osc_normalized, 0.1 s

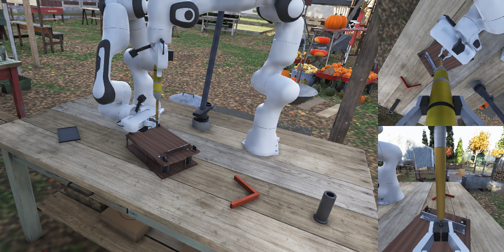R 437 -30 180, 0 100 0, 100 0 0, 2. L 436 -21 399, 1 0 -100, -75 -66 -1, 33. Camera 1263 511 648, -82 -38 -43, -45 89 8

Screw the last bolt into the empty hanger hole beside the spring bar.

[0.000, -0.001, 0.012, 0.000, 0.000, 0.000, 1.00, 0.000, 0.000, 0.000, 0.000, 0.000, 0.000, 1.00]
